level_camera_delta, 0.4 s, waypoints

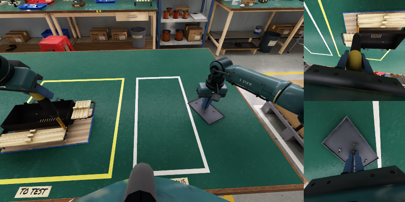R 250 502 472, -1 100 3, -100 -1 -2, 7. L -331 299 328, 6 90 44, -99 0 12, 35. Base. Camera 522, 0 71 71, 100 0 0

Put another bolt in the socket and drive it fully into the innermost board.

R500506500500500500502 L500502500499500500465 B500500500
